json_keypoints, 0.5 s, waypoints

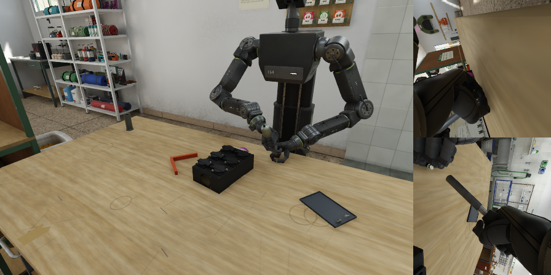R 522 106 114, 73 23 -64, -28 96 2, 0, tips 30 53 86, 17 30 59, 5 26 62, -7 23 59, -18 23 58. L 408 103 4, 85 1 -53, -1 100 0, 0, tips 15 -33 90, 16 -45 91, 5 -37 56, -8 -35 51, -18 -34 46. Base. Camera 1338 426 577, -72 -55 -42, -59 81 -5
{"right": {"points": [434.1, 78.8, 191.3, 524.8, 96.3, 114.1, 519.2, 115.5, 114.4], "thumb": [29.6, 53.5, 85.9], "index": [16.6, 30.3, 58.5], "middle": [4.8, 26.1, 62.2], "ring": [-7.1, 22.8, 59.0], "little": [-17.7, 22.9, 58.1]}, "left": {"points": [306.7, 101.2, 68.1, 408.1, 112.5, 4.2, 408.4, 92.5, 4.2], "thumb": [15.2, -33.2, 89.8], "index": [16.0, -45.2, 90.9], "middle": [5.4, -37.3, 56.2], "ring": [-8.4, -35.1, 50.6], "little": [-18.2, -34.1, 45.6]}, "base": [0.0, 0.0, 0.000]}

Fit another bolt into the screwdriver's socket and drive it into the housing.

{"right": {"points": [418.4, 80.2, 171.9, 508.7, 97.7, 94.2, 503.1, 116.9, 94.6], "thumb": [28.3, 55.7, 85.1], "index": [17.5, 37.3, 45.6], "middle": [4.3, 40.0, 49.2], "ring": [-8.8, 37.7, 44.9], "little": [-18.9, 34.9, 36.3]}, "left": {"points": [306.6, 101.4, 67.5, 407.9, 112.7, 3.4, 408.2, 92.7, 3.5], "thumb": [15.7, -34.3, 89.3], "index": [16.1, -42.3, 89.7], "middle": [5.4, -37.3, 55.4], "ring": [-8.4, -35.1, 50.7], "little": [-17.8, -34.1, 44.7]}, "base": [0.2, 0.4, 0.000]}
